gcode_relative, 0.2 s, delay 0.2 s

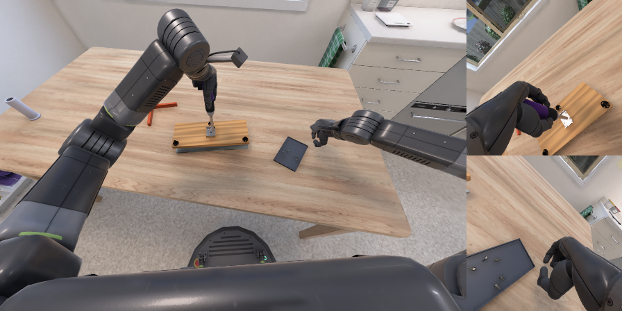R 471 -353 57, 0 1 -100, 99 -12 0, 1, tips 17 36 106, 18 59 108, 7 44 74, -10 40 66, -21 39 60. L 531 41 224, -4 4 -100, -99 13 4, 22, tips 14 -26 124, 23 -62 125, 6 -65 125, -10 -43 57, -22 -42 51. Base. Head -3 53. Camera 108 -6 557, 53 -3 -85, -6 -100 0

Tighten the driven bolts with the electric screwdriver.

T1 G91 G1 X0.0 Y0.0 Z0.0 A0.0 B0.0 C0.0 S0.8
T2 G91 G1 X0.0 Y0.0 Z0.0 A0.0 B0.0 C0.0 S7.6
